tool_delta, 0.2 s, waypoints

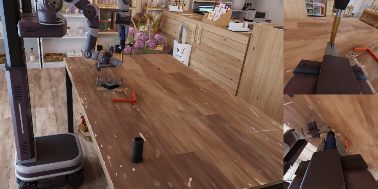R -94 353 1720, 1 100 2, 99 -1 -15, 34. L -103 540 1718, 97 20 -16, -17 0 -99, 3. Base. Camera 1426, 3 40 91, 100 -7 0

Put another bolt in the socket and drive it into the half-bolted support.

R499499506501500500490 L500500500500499501497 B500501500
